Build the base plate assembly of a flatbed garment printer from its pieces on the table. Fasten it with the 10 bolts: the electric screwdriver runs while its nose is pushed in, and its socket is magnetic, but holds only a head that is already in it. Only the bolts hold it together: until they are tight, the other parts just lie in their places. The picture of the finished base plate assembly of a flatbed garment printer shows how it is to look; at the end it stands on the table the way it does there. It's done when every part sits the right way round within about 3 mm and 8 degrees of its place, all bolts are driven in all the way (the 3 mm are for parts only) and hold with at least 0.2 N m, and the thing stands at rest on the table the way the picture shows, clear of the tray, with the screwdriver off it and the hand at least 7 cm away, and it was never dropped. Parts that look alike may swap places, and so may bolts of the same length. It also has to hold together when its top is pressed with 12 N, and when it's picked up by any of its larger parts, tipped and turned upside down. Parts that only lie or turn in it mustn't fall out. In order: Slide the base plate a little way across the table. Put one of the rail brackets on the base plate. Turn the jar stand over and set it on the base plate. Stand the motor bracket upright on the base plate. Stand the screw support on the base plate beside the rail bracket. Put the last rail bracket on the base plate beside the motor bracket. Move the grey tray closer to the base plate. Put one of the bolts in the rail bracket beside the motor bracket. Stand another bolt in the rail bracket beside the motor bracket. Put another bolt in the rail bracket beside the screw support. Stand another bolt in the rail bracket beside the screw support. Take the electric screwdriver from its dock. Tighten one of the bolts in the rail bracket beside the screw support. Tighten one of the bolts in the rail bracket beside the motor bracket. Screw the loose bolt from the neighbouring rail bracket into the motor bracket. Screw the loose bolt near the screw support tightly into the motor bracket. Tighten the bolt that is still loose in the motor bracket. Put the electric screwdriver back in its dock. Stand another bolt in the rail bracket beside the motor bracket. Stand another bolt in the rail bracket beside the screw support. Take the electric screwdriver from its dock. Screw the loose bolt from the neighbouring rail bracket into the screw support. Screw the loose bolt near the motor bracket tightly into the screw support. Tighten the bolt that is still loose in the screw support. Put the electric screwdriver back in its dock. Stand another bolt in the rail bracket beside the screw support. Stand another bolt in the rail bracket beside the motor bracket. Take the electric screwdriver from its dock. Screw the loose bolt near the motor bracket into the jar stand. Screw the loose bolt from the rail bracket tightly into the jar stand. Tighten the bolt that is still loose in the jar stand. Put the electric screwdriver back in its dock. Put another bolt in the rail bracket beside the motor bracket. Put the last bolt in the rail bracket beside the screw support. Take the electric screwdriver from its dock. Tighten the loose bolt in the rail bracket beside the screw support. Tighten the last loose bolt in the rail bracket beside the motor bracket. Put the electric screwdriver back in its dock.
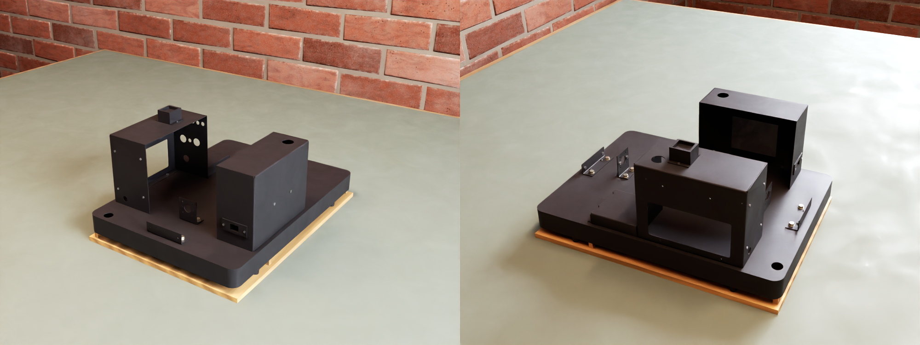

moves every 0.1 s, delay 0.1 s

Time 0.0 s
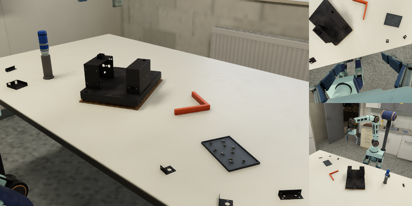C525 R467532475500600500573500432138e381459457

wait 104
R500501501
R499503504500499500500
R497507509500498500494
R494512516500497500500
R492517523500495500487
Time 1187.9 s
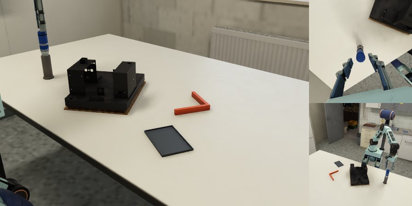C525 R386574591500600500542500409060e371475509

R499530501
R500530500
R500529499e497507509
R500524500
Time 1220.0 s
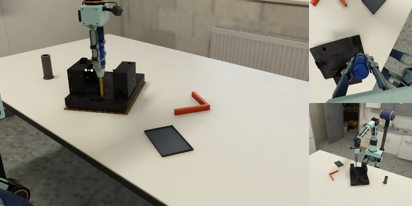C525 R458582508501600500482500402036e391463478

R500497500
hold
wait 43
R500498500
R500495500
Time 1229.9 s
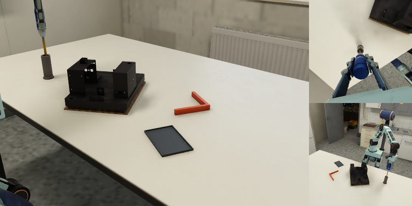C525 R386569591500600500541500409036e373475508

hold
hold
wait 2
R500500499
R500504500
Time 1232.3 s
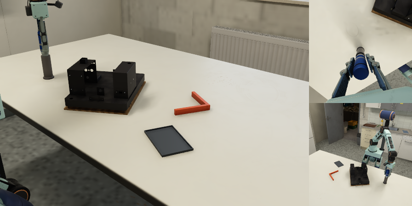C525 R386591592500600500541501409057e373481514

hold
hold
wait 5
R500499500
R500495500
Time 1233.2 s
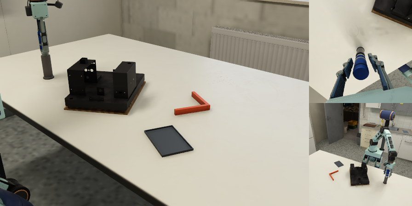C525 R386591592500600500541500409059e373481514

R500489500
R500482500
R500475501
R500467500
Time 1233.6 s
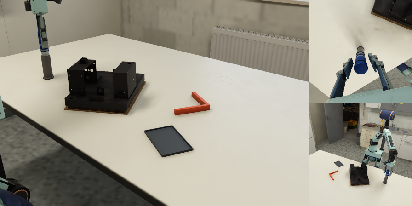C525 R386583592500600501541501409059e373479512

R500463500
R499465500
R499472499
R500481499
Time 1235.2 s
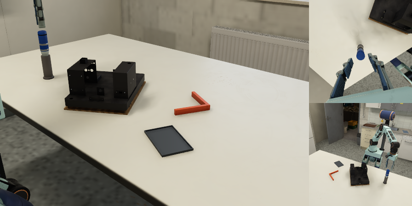C525 R386565591500600500541500409059e373475507

done
